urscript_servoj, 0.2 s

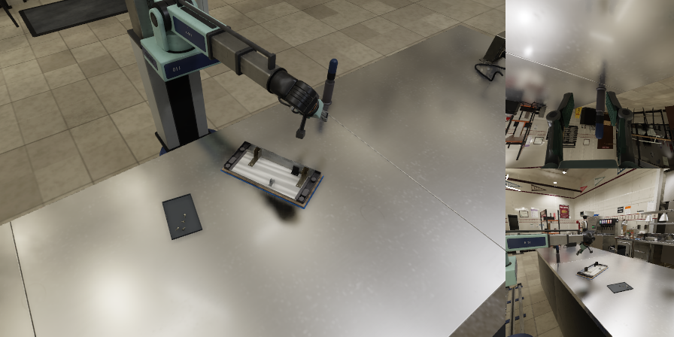R joints -6 90 128 128 40 -100 67, 706 217 893, -25 61 -76, -86 -50 -12, 50. Torso joints 580. Base. Camera 1359 -471 1647, -56 36 -74, 55 84 -1
servoj([-0.1084, 1.5642, 0.128, 0.128, 0.6992, -1.7484, 1.1675])
rq_move(121)
set_torso([0.580])
set_base([0.000, 0.000, 0.0000])

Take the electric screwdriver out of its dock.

servoj([-0.2369, 1.6298, 0.117, 0.117, 0.5407, -1.7605, 1.1673])
